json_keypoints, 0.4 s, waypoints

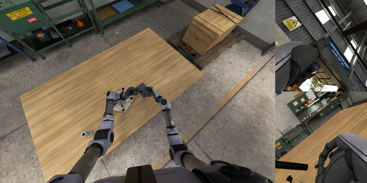R 506 -102 118, 28 89 -36, 96 -30 0, 0, tips 16 40 109, 21 51 109, 5 45 63, -12 43 56, -28 40 51. L 406 -33 303, -62 -70 34, -71 32 -63, 0, tips 67 -95 79, 22 -45 76, 5 -43 75, -11 -41 74, -28 -45 74. Base. Camera 215 -7 890, 36 -4 -93, -12 -99 0
{"right": {"points": [473.2, -208.6, 161.5, 496.7, -98.8, 117.8, 515.8, -104.7, 117.8], "thumb": [15.7, 39.6, 108.7], "index": [21.2, 50.6, 109.0], "middle": [5.0, 45.5, 62.7], "ring": [-11.8, 43.2, 56.1], "little": [-27.7, 40.0, 50.9]}, "left": {"points": [480.7, 51.8, 261.9, 399.1, -29.6, 296.9, 413.3, -35.9, 309.6], "thumb": [66.9, -94.5, 79.1], "index": [21.6, -44.7, 76.5], "middle": [5.0, -42.8, 75.1], "ring": [-11.2, -40.9, 73.7], "little": [-28.3, -45.0, 74.1]}, "base": [0.0, 0.0, 0.000]}

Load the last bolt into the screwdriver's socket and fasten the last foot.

{"right": {"points": [477.8, -209.3, 163.0, 497.1, -99.4, 117.8, 516.4, -104.7, 117.5], "thumb": [16.6, 46.5, 105.2], "index": [21.2, 45.2, 105.4], "middle": [5.0, 45.5, 62.6], "ring": [-11.7, 43.3, 56.0], "little": [-27.5, 40.2, 51.6]}, "left": {"points": [480.8, 51.2, 263.5, 399.0, -30.2, 298.0, 413.1, -36.6, 310.7], "thumb": [64.3, -95.4, 79.5], "index": [21.6, -43.9, 73.7], "middle": [5.0, -43.4, 70.8], "ring": [-11.2, -41.3, 69.9], "little": [-28.5, -44.9, 72.9]}, "base": [0.0, 0.1, 0.000]}
